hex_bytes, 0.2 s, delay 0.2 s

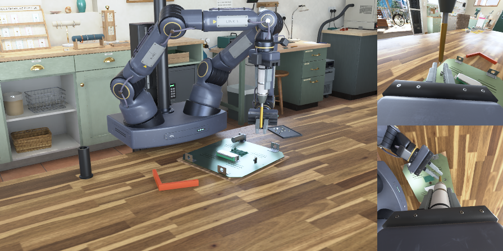R 255 322 1445, -1 100 0, 55 0 -84, 35. L 257 494 1457, -22 23 -95, -97 0 23, 15. Base. Camera 614, -1 31 95, 100 2 0

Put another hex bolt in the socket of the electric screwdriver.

7FD7FE7E4800800800FFF7E88037CC800800800E99800800800
